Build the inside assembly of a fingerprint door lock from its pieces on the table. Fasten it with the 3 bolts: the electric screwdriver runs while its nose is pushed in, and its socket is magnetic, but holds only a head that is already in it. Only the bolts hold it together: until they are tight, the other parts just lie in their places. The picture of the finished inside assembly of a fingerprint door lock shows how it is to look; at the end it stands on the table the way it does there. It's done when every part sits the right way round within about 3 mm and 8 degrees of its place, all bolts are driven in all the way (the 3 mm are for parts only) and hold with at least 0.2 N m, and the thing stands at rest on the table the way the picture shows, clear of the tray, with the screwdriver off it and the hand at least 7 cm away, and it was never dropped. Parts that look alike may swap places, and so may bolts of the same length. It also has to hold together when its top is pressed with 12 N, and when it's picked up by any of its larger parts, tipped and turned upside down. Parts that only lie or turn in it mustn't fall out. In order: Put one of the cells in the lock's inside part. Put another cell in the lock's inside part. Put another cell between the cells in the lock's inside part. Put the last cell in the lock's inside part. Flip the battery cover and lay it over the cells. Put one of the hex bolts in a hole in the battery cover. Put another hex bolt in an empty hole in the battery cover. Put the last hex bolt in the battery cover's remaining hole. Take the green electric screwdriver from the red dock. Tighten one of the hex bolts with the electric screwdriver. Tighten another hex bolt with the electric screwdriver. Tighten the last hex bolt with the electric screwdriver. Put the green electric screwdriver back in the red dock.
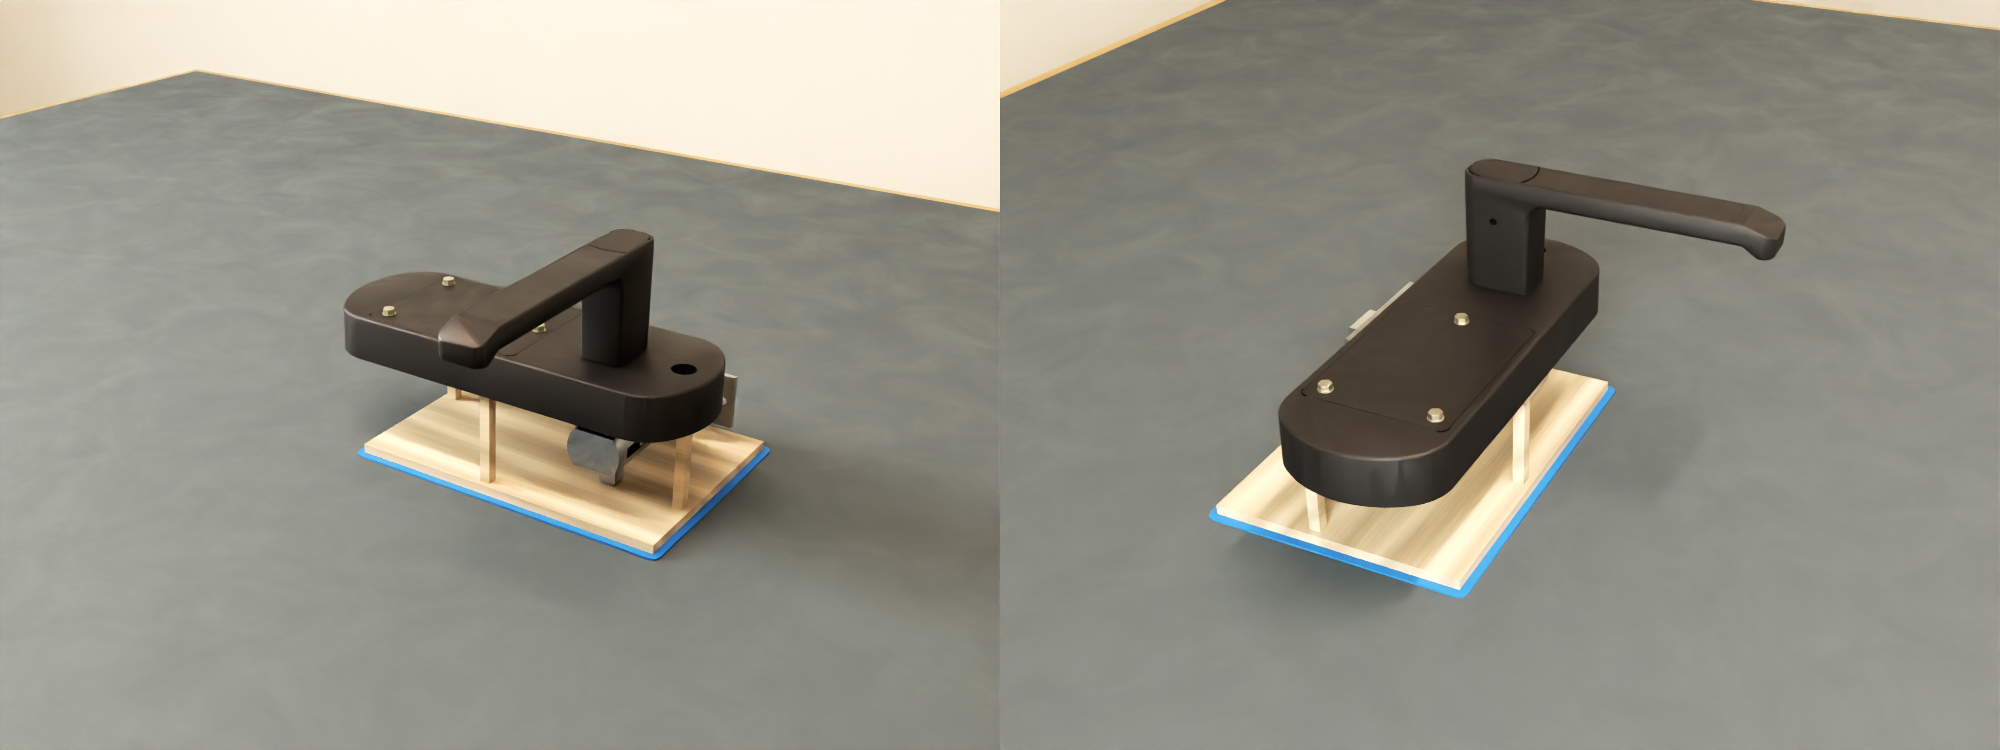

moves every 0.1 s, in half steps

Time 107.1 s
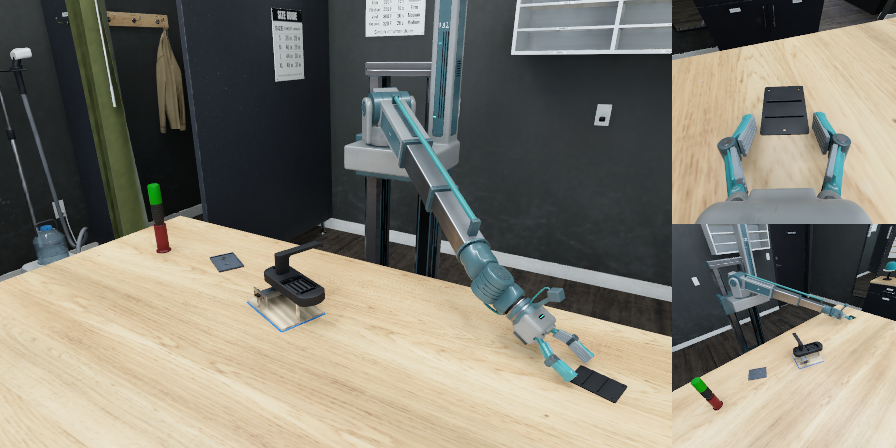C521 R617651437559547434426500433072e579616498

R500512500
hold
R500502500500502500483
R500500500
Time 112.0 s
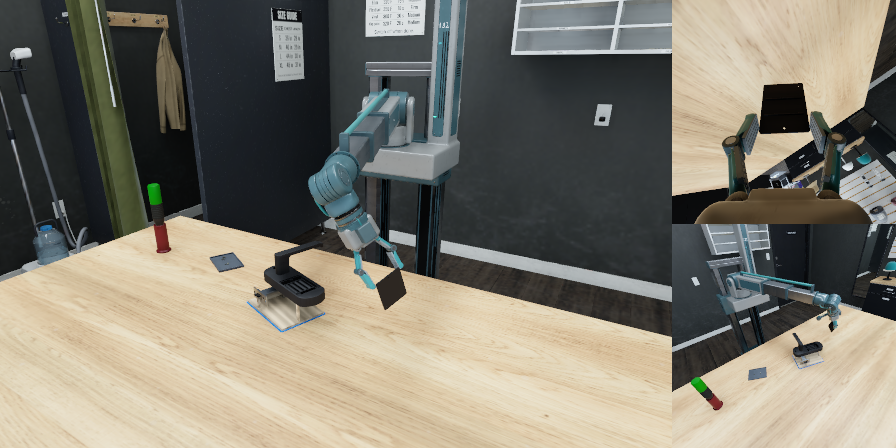C521 R521616474549586489577463551066e501565504

R405480537478422514500
R405480537480422511500
R407482539479420507500
R405484539481420505500
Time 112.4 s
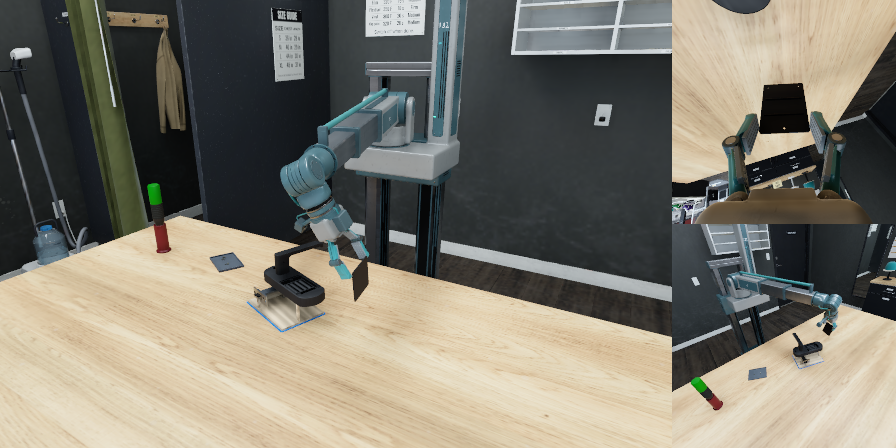C521 R505612480546589500548475584066e488561504

R405484537480420503500
R403486537482420501500
R401486538484420499500
R401490540483420497500
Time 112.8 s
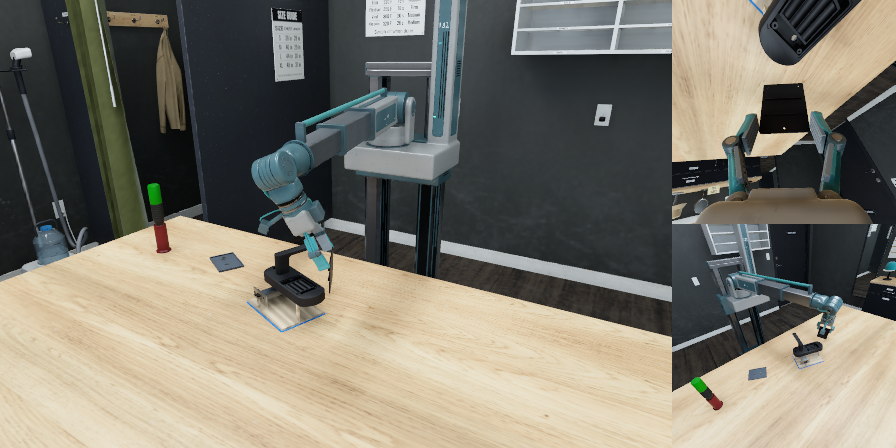C521 R489610486543589512505485599066e475558503

R403492537485420494500
R409496537485422492500
R418500531486428490500
R425506528488436490500
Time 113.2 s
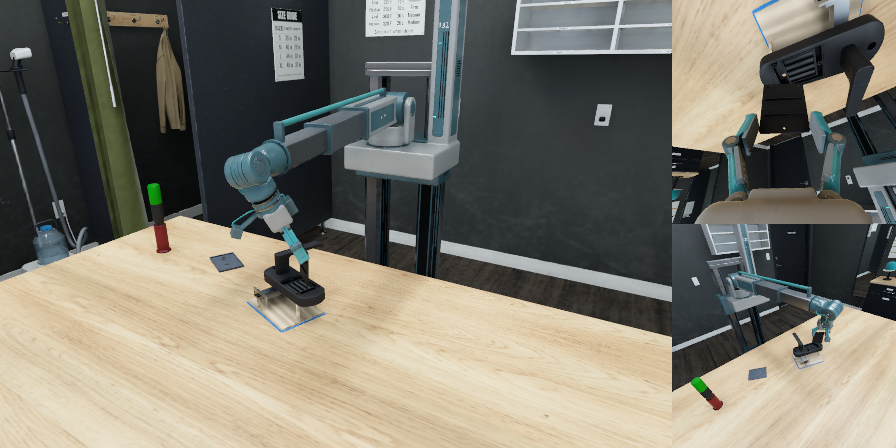C521 R475609491540589521466493594066e463558502

R439512524491448491500
R450516520493458493500
R468518513495472495500
R481518507497484496500
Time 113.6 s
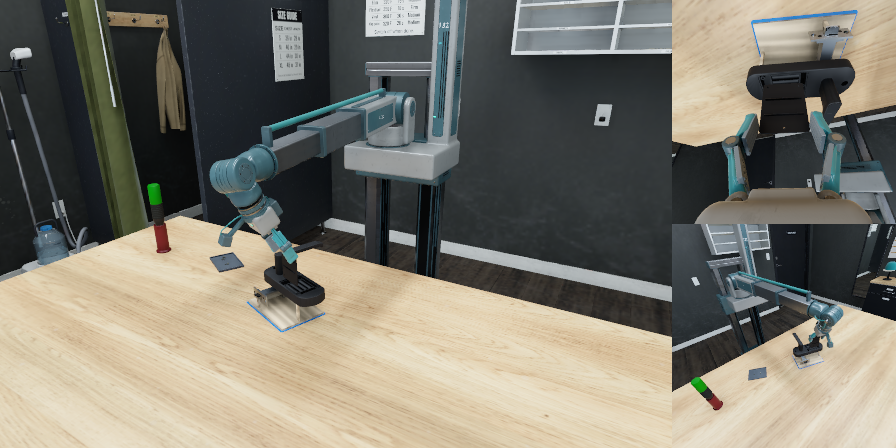C521 R466612495538588528441500581066e456560502

hold
R496508501500498500500
hold
hold
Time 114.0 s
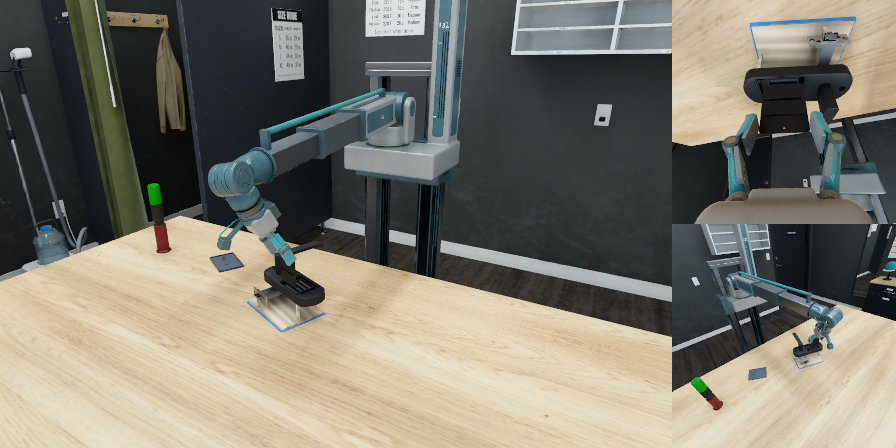C521 R465613495538588528440500580066e455562502

R500500500
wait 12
R500502500
R502504500
R502508500
R502512500
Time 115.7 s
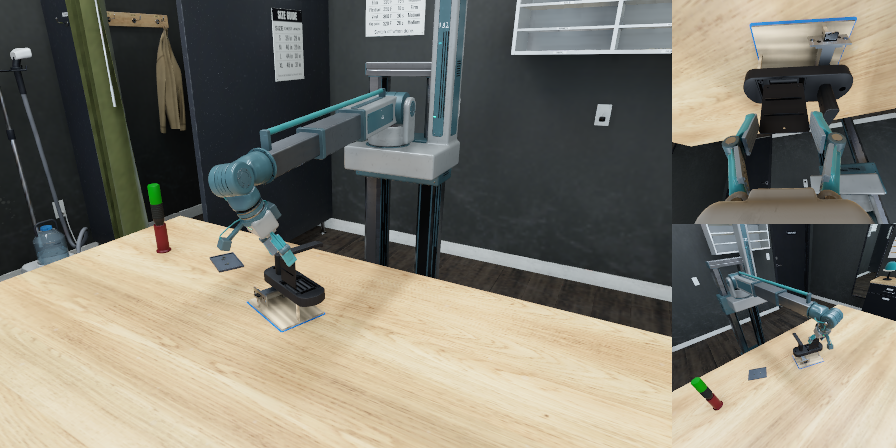C521 R465614495538588528440500580066e455562502

R500514500
R500514498
R500512498
R500510498
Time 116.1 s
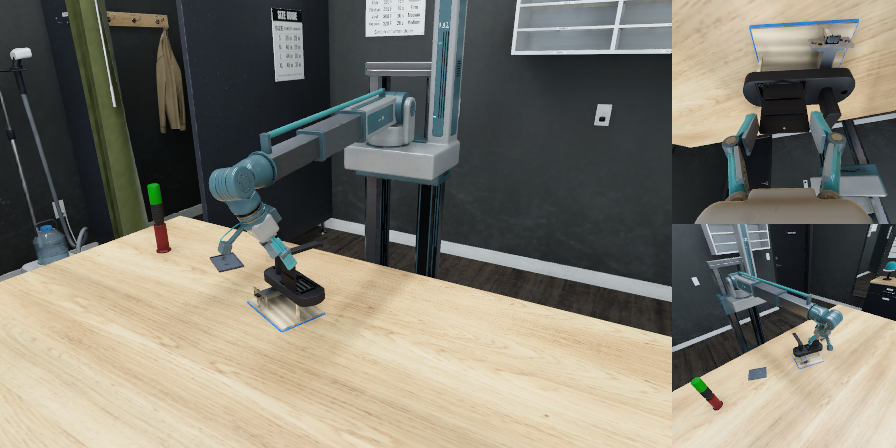C521 R465616495538588528440500580066e455564501

R498508498
R497508496
R498510498
R500512498
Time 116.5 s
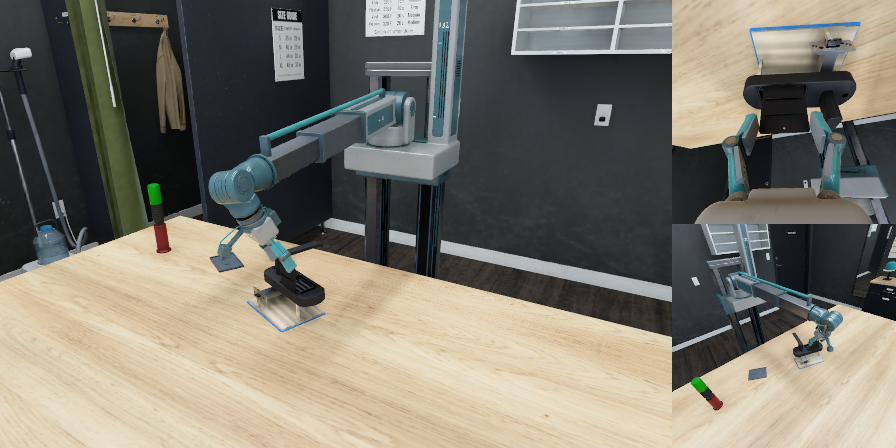C521 R465618495538588528440500580066e455565501

R500512500
R500512500
R500512500
R500512502
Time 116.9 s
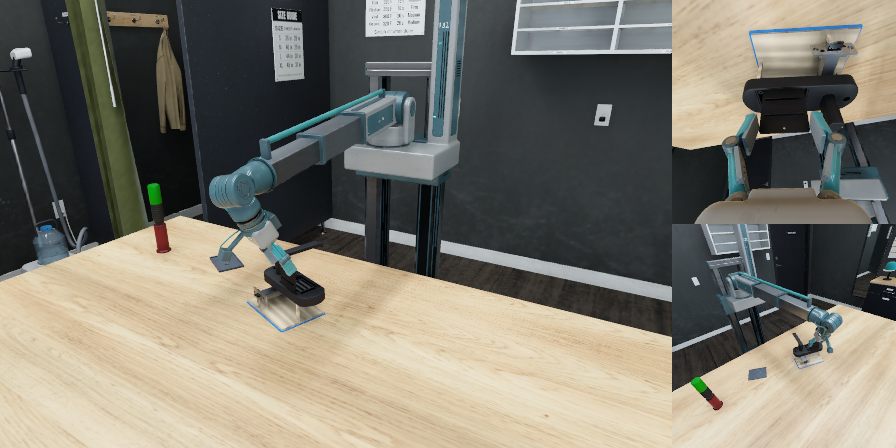C521 R465620495538588528440500580066e455567501

R500510502
R500508500
R500506500
hold
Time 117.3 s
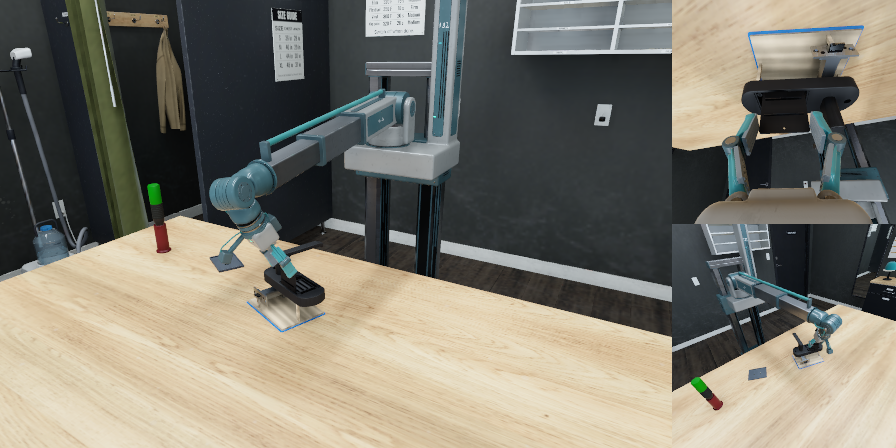C521 R465621495538588529440500580066e455568501

hold
R500500500
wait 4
R500500500500500500514
R500500500500500500508
